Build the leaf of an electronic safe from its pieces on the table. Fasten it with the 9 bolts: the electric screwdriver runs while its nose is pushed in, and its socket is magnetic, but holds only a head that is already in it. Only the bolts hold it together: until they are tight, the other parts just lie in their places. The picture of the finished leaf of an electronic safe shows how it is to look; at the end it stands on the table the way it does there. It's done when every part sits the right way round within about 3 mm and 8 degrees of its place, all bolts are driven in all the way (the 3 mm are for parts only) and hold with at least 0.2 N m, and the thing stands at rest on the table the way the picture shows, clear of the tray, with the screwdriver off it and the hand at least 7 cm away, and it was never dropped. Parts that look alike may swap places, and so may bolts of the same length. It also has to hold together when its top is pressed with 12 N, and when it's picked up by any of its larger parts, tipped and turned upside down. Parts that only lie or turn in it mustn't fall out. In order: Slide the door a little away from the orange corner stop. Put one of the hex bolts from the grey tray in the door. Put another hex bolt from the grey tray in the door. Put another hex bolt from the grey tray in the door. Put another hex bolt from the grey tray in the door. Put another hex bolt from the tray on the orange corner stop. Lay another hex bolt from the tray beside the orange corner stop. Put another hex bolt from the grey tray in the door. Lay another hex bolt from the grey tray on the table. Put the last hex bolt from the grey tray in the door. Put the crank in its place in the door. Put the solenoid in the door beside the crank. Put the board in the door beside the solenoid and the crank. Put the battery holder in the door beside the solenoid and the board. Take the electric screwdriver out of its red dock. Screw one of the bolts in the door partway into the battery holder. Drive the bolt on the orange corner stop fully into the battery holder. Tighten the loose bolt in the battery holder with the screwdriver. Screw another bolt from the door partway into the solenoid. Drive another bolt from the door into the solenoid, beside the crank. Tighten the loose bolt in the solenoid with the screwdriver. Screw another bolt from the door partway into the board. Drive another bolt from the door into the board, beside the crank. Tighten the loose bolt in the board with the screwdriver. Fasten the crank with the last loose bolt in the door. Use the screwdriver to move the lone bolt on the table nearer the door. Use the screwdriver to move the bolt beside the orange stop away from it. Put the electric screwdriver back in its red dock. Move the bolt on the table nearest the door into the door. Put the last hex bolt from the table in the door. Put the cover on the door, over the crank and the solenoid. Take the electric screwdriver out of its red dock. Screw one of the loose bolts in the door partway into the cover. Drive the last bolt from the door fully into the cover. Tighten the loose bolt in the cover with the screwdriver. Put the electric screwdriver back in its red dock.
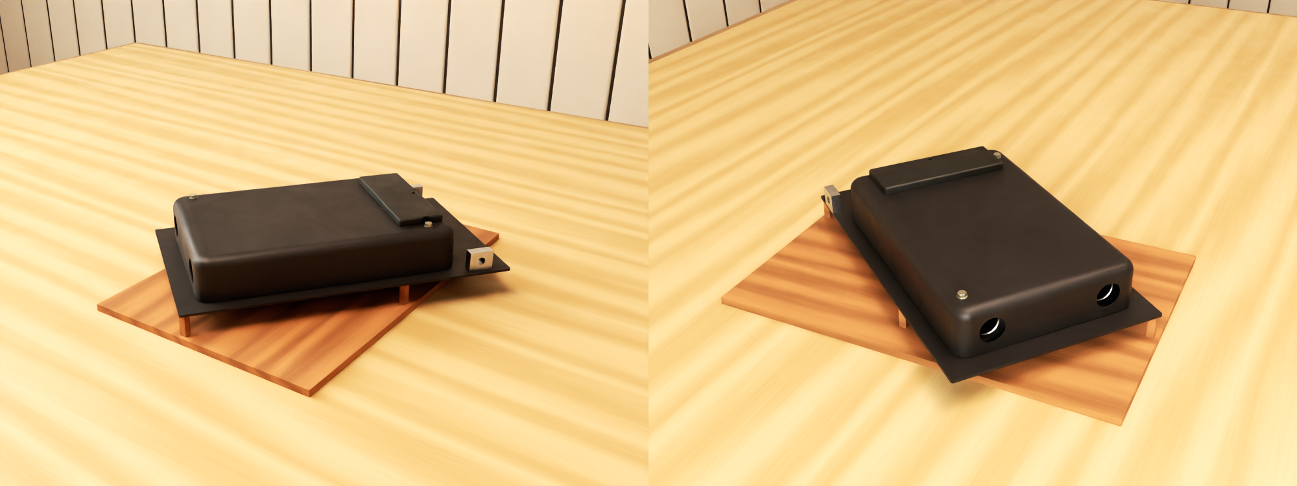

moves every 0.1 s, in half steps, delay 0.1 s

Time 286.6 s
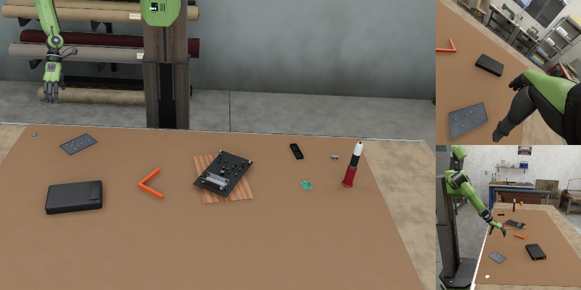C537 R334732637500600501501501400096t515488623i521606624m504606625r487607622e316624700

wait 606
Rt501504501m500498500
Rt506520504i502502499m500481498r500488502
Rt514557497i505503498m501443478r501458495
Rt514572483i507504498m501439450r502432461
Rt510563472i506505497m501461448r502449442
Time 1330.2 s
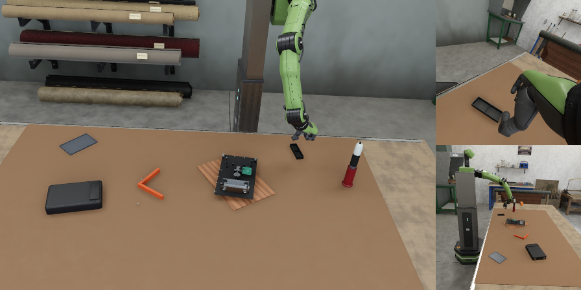C537 R610770628489596524593502536030t516516607i516578607m506544574r490540566e579664638

R462504490500508500500 B500500538
R452504486500510500500 B500500525
R447504485500512500500 B500500512
R444502484500510500500
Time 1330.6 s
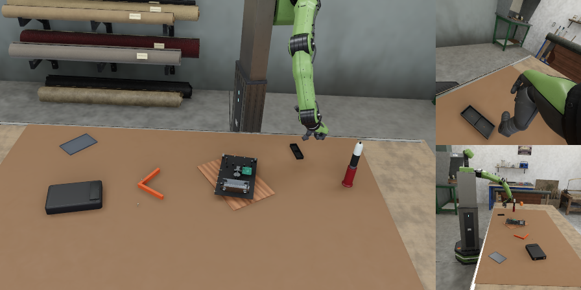C537 R617771630487596524591502541030t516516607i516578607m506544574r490540566e588666641

R453502486500510500500
R467502491503506500500
R484502496
R496500499500502500500
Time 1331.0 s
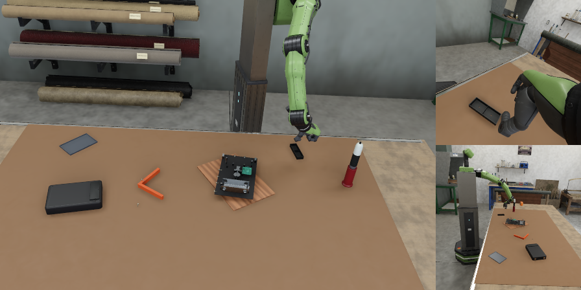C537 R609772628489596525593502536030t516516607i516578607m506544574r490540566e584668643

hold
hold
hold
hold
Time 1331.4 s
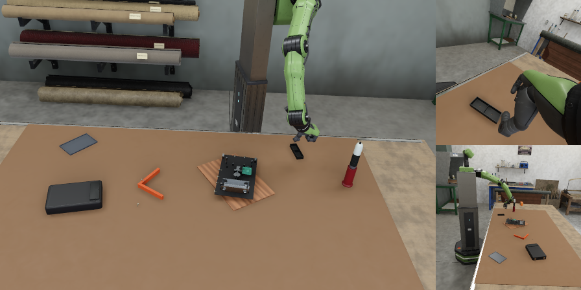C537 R608772627489596525593501536030t516516607i516578607m506544574r490540566e584668643

R500500500
hold
E488507
E462520
E432536
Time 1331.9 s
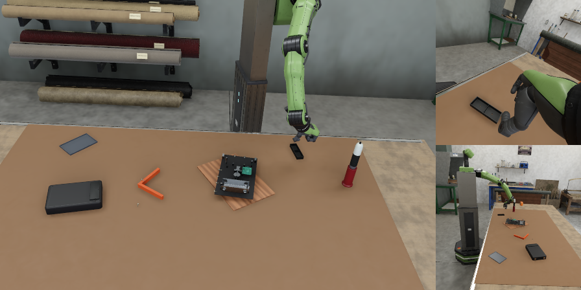C537 R608772627489596525593502536030t516516607i516578607m506544574r490540566e584668643

E413546
E415544
E440531
hold
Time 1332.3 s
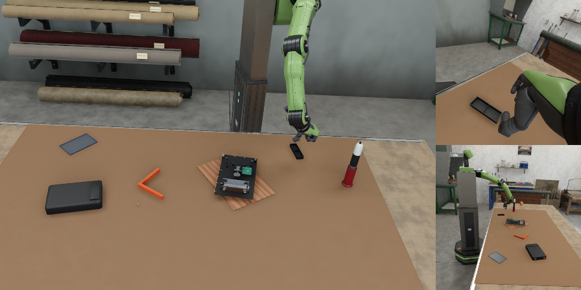C537 R608772627489596525593502536030t516516607i516578607m506544574r490540566e584668643

hold
hold
hold
hold
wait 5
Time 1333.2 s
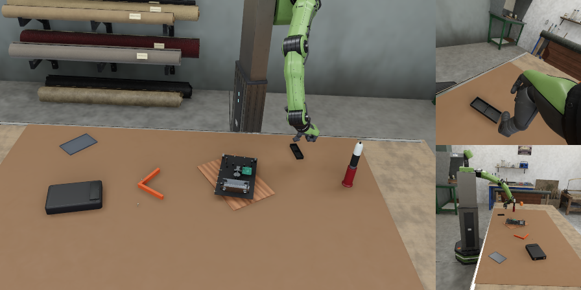C537 R608772627489596525593502536030t516516607i516578608m506544574r490540566e584668643

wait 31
Rt500499502i500502503m500500502
Rt501495509i500508511m499501514
Rt502486515i502518516m499512534
Rt500478513i506522512m499542545
Rt498479506i506514505m501554533
Rt500487501i503507500m501542514
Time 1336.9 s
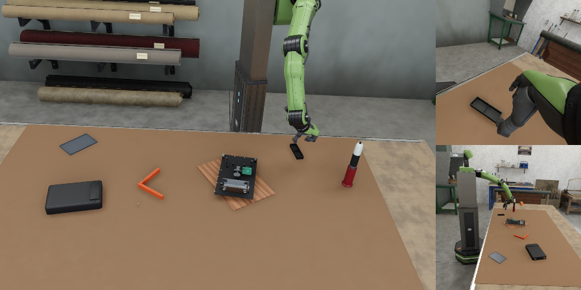C537 R608772627489596525593502536073t517497623i520601624m505570619r490540566e584668643

Rt499494500i503503500m501524502
Rm501512500
Rm500506500
Rt499507501i500495501m500498499
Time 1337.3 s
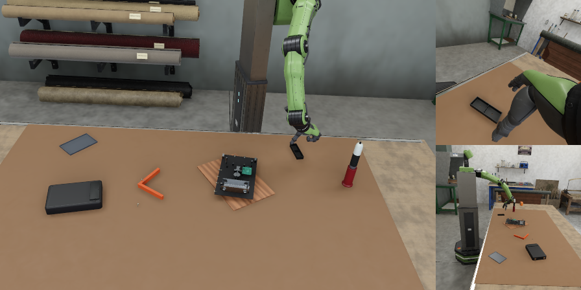C537 R608772627489596525593502536096t516488623i523606624m506604626r490540566e584668643

R500514500494504498500t499514501i500488501m500488500
R500532500489506496500t500515501i500487501m500488500
R501544503485508495500t500512500i500489500m500487500
R501546504484508497500t500512500i500489500m500488500
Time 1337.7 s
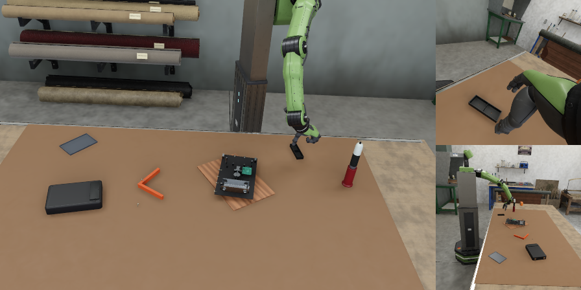C537 R609775627491597522594502533079t515501624i524594626m506596625r490540566e582670644

R500542506486508497500t500514500i500489500m500488500
R500534506488506498500t500506500i500489500m500488500
R499522502492504499500t500503500i500495500m500495500
R500508500t500502500i500495500m500496500
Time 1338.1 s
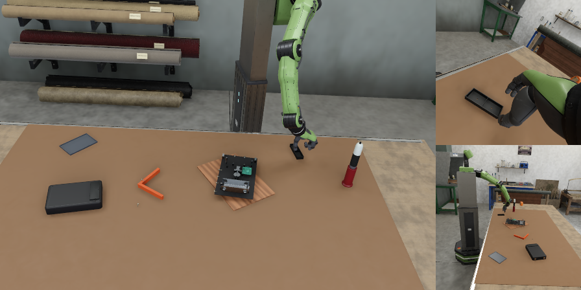C537 R609783628494599512596503528050t515515624i524580626m506580625r490540566e579675647

Rt500503500m500498500
Rt500502500
Rt501510499i500494499m500494499r500500498
Rt500501500i500500499m500499500r501500500
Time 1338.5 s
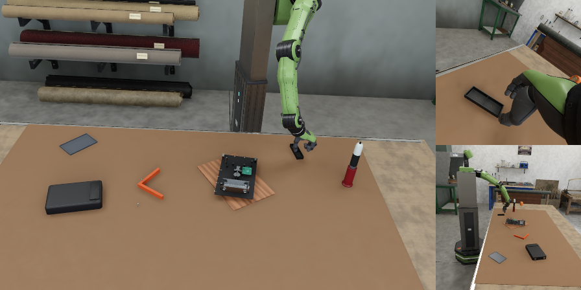C537 R609785628494599511596503527044t515517624i523576626m506576625r490540566e579676648

Ri500502500m500501500
Rr500500501
hold
hold
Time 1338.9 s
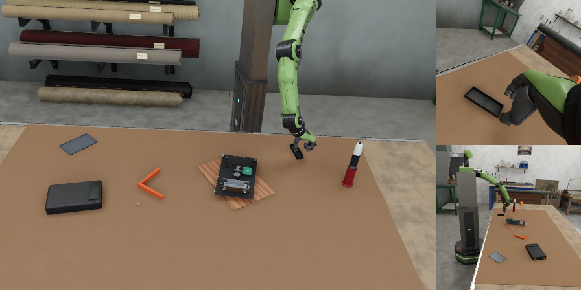C537 R609785628494599511596503527043t515518625i524576625m506576625r490540566e579676648

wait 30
R498504506
R496514520498500499500
R495526528496502499500
R494532525495504496500
R496532518495506496500
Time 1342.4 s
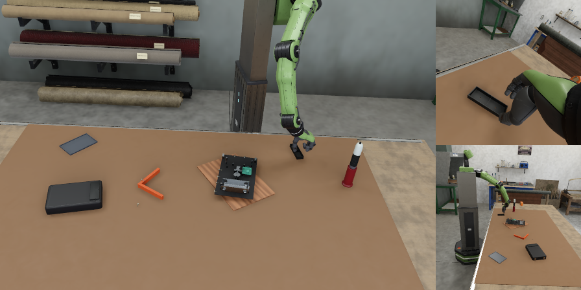C537 R608787631494599509596503527043t515518625i524576625m506576625r490540566e577677649

R497530509495508496500
R501524504497508497500
hold
hold
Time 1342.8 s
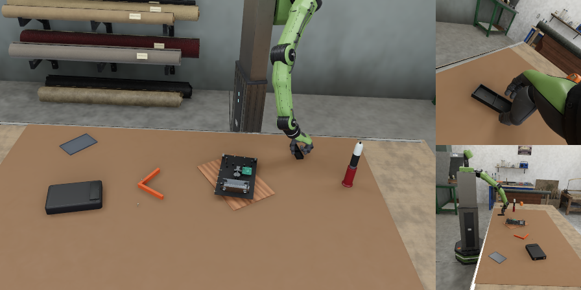C537 R608794633498600506598501521043t515518625i524576625m506576625r490540566e574683653

R500500500
hold
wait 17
R498504499498500499500
R498506499496500499500
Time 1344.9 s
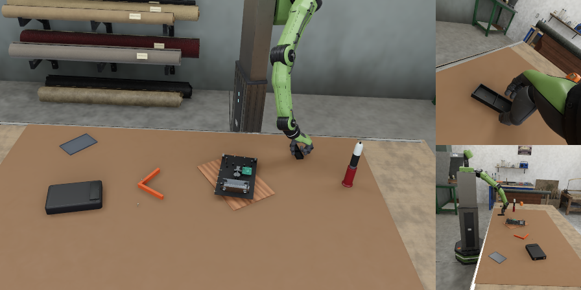C537 R608794633498600506598501521043t515518625i524576625m506576625r490540566e574683653

R497508501
R499506502498500499500
hold
hold
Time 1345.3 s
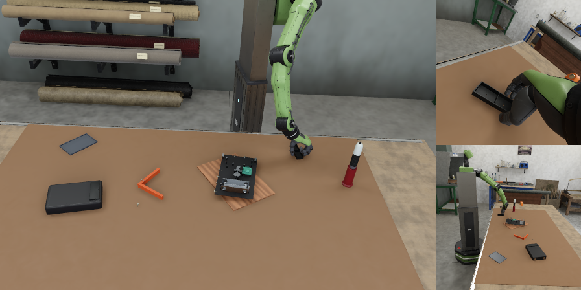C537 R607795633498600504598501521043t515518625i524576625m506576625r490540566e574684654

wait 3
Rt500506500i500495500m500495500
hold
Rt500506500i500495500m500495500
Rt500504500i500495500m500495500
Rt501510498i500495499m500495499r500500499
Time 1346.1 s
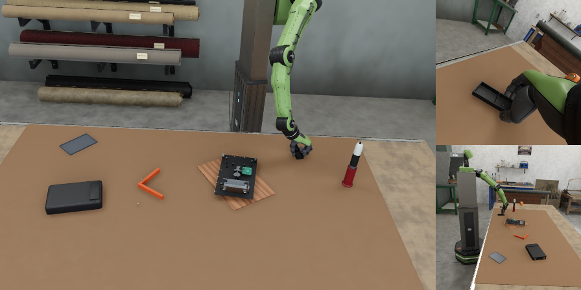C537 R607795633498600504598501521032t515524625i524571626m506571625r490540566e574684654

Rt502523493i499489497m500490496r500500497
Rt503530489i498486496m499487495
Rt502525492i498488497m499489496r500500497
Rt502523493r500500497
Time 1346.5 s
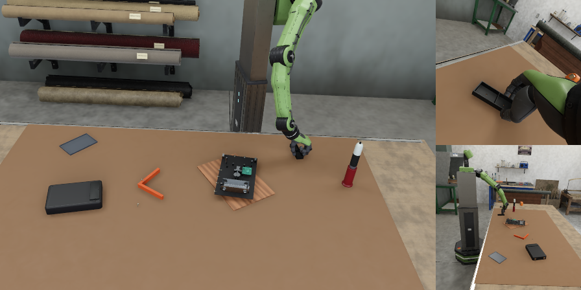C537 R607795633498600504598501521027t516527624i524569625m506569625r490540564e574684654

Rt501521494i499488497m500490497
Rt501518495i500490498m500491498r500500497
Rt501515496i500492498m500493498
Rt501512497i499494499m500494498r500501497
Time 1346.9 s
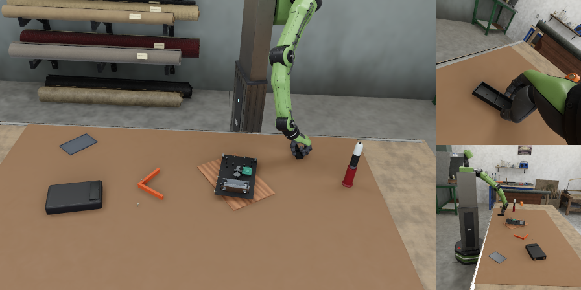C537 R607795633498600504598501521028t515526624i524569625m506569625r490540560e574684654

R502494501500498500500t500510498m500495498
R503486499504498501500t500509498i499495499r500501498
R501476496506496502500t500509498i500495499m500496499r500501498
R499470496508494503500t501509498
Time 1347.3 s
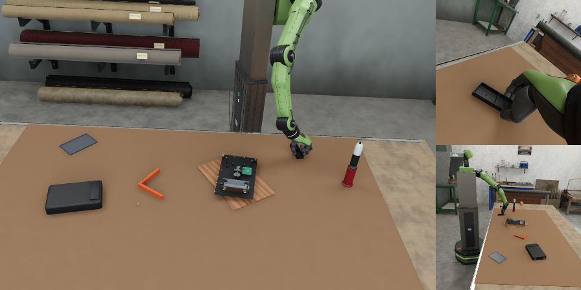C537 R608794633498600506598501522029t515525624i523569625m506569625r490542557e575682653

R501460496511492504500r500501499
R503452499515492507500
R502460501513492506500
hold
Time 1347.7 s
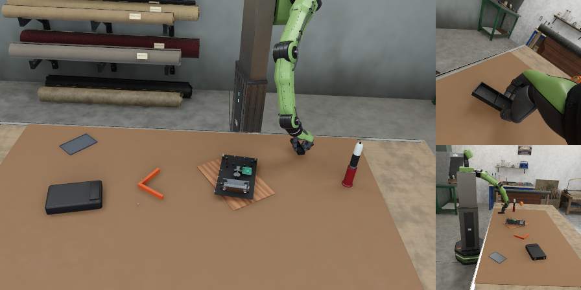C537 R608785633493599514596503528029t515525624i524569626m506569625r490543556e577675648

hold
hold
hold
hold
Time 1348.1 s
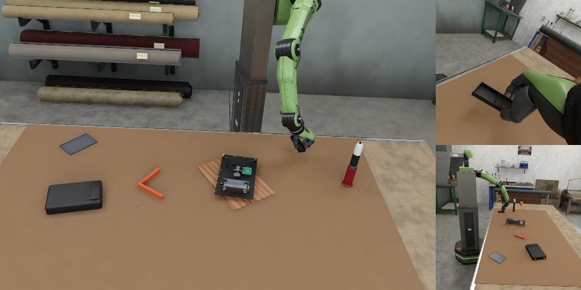C537 R608784633493599515596502529029t515525624i524569626m506569625r490543556e578674647

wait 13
Rm500495498
hold
hold
Rt501510498
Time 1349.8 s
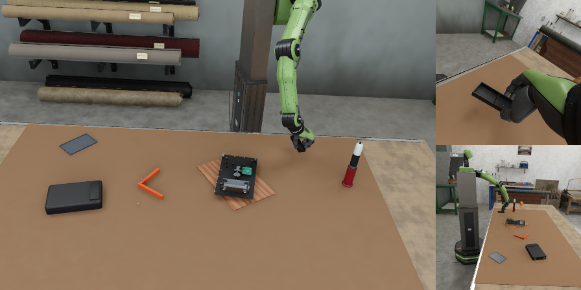C537 R608784633493599515596502529029t515525624i524569626m506569625r490543556e578674647

Rt501511498i499495499
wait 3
Rt501510498
Rt501509498
Rm500496499
hold
hold
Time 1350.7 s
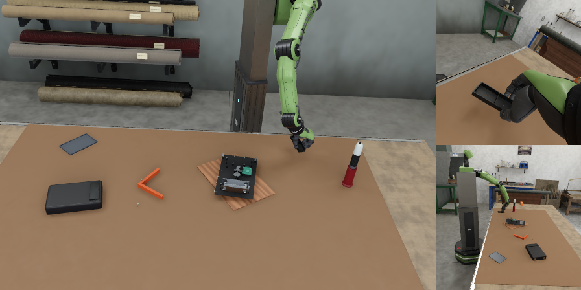C537 R608784633493599515596502529029t515525625i523569626m506569625r490543556e578674647

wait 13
Ri500496499
hold
hold
R504500501500502500500i499495499
R526502504501506503500
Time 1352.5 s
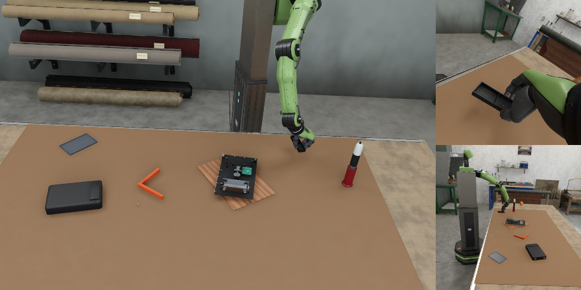C537 R608784633493599515596502529029t515525625i524569625m507569625r490543556e578674647

R552504509503510505500
R578502518504516506500t501510498
R596500528506520506500
R605496533506522506500
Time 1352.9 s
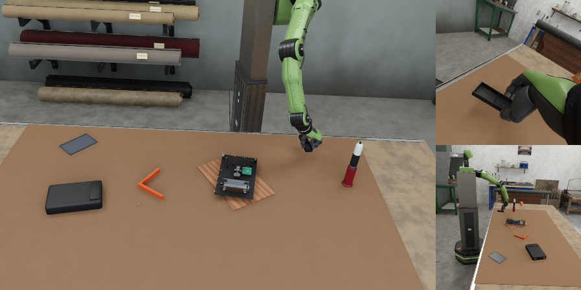C537 R622785636491598519598505518029t515525625i523569625m507569625r490543556e583673645

R606492536507524504500
R604488537507526504500
R600484540505526504500i500495499
R599480544506526502500
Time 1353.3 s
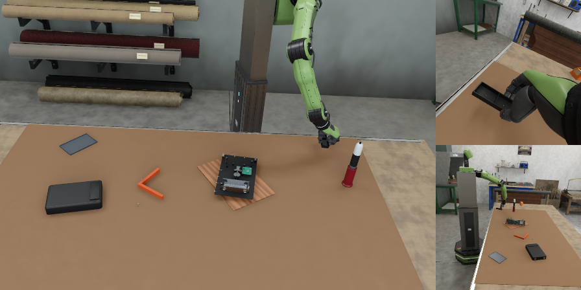C537 R641783643491597524600508503029t515525625i523569625m507569625r490543556e589672643

R596474547506526500500
R594468548506528500500t501509498
R587464548506528500500
R576464544507524498500
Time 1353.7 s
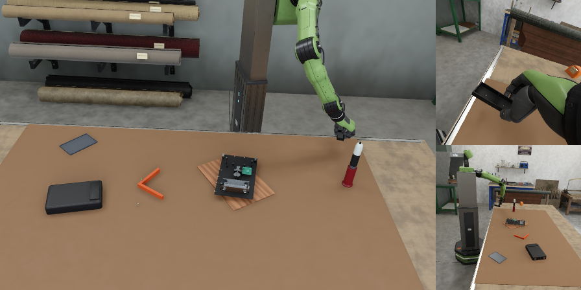C537 R661777653495595530598510484029t516525625i524569625m507569625r490543556e597670641

R559466537507520498500
R535480522
R512492508501504498500
hold
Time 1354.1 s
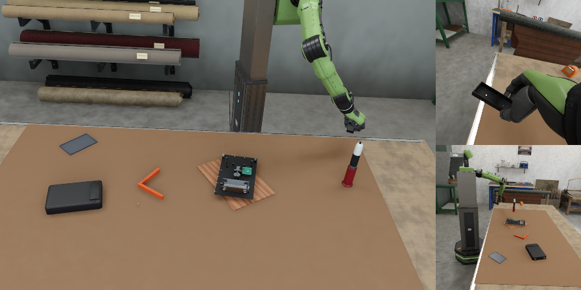C537 R672771659500594533596510473029t516525625i524569625m507569625r490543556e603667639

hold
hold
hold
R499500497500500500500 B500500493
R491506489501504503500 B500500478
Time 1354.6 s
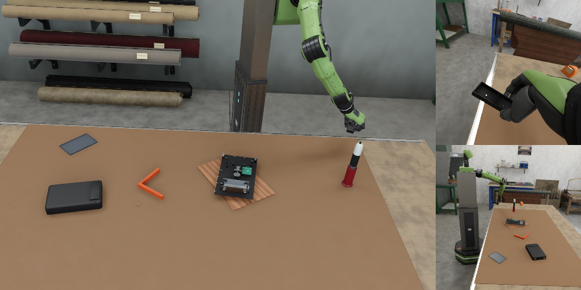C537 R672771659500594533596509473029t516525625i524569625m507569625r490543556e603667640

R477514473501508504500 B500500459
R464522462503512505500 B500500444
R457522459503512505500 B500500435
R462518467501510504500 B500500432
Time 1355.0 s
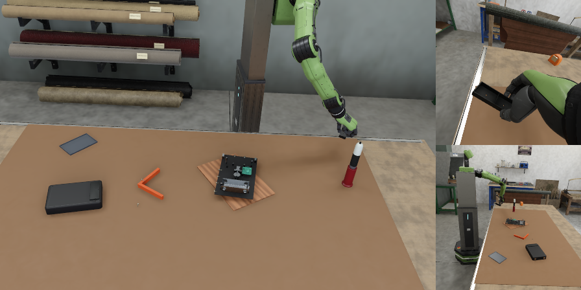C537 R657774646503594534591512459029t516525625i524569625m507569625r490543556e589668638

R477510482 B500500434
R494502497 B500500443
R513494509498498498500 B500500457
R533486519498494498500 B500500475
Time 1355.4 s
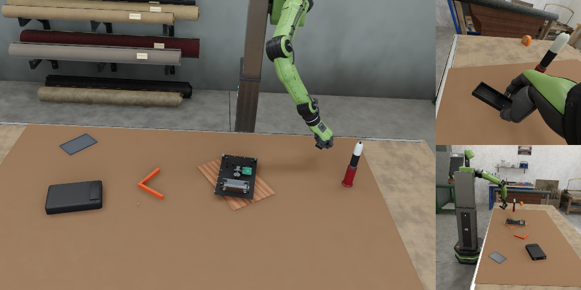C537 R629776630509594534579514440029t516525625i524569625m507569625r490543556e565669640

R548478528496488496500
R550476530496486496500
R540480526498490496500
R522488514
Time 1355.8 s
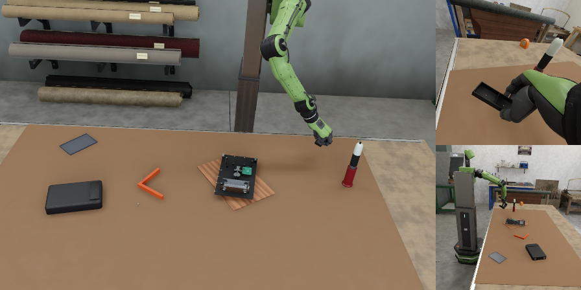C537 R631773633510594532580511441029t516525625i524569625m507569625r490543556e562667639

R508494506500498498500
R502498502
hold
hold
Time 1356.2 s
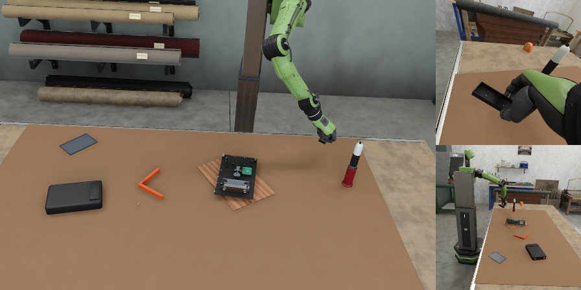C537 R635771635511594532582510443029t516525625i524569625m507569625r490543556e564667638

hold
hold
hold
B501500500
B510500500
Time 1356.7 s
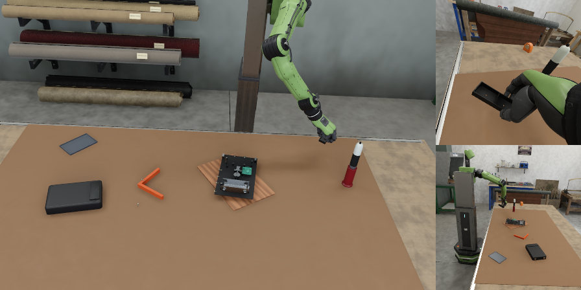C537 R635771635511594532582510443029t516525625i524569625m507569625r490543556e563667638

B524500499
B534500499
R508502498 B534500499
B522500499
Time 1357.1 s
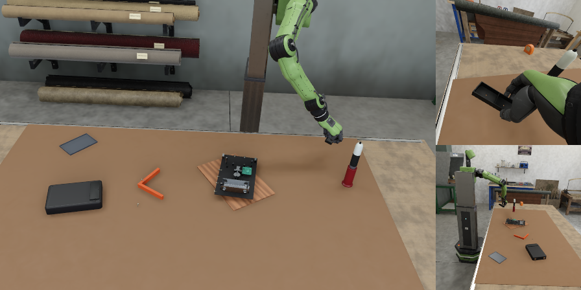C537 R644771633511594532582510443029t516525625i524569625m507569625r490543556e571667638

R494500500 B508500495
R480500498500502500500 B500500485
R468506490502506500500 B499500470
R464516479502510504500 B500500454
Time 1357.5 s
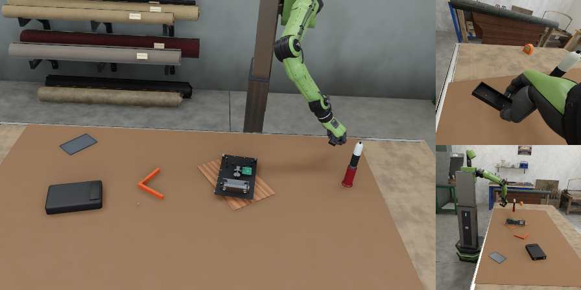C537 R643772631511594532580510440029t516525625i524569625m507569625r490543556e575667637

R463524476504512504500 B500500442
R458520477504510504500 B500500433
R456516486502508504500 B500500427
R462510491503508504500 B500500424
